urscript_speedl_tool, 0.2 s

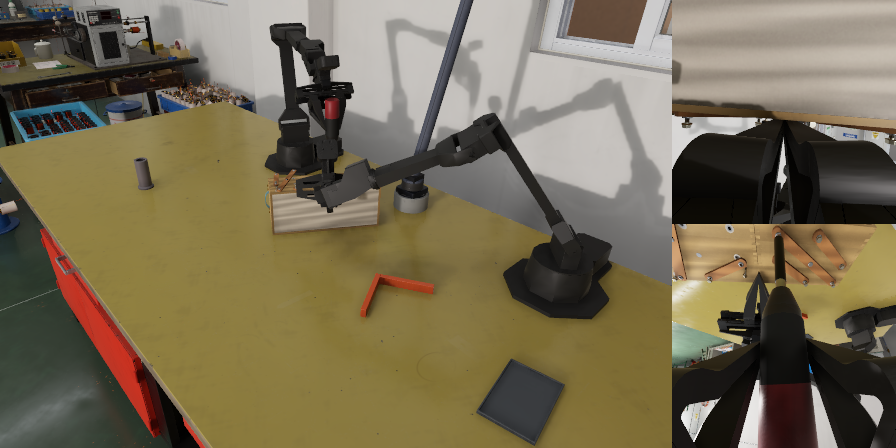R -6 395 1177, 24 68 -69, 95 -1 32, 36. L -22 529 1117, -8 31 95, -100 1 -9, 0. Camera 664, 0 50 86, 100 -1 0

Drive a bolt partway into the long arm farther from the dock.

speedl(in_tool([0.000, 0.000, 0.000, 0.00, 0.00, 0.00]), a=5) # right
rq_move(156) # right
speedl(in_tool([0.000, 0.000, 0.000, 0.00, 0.00, 0.00]), a=5) # left
rq_move(255) # left
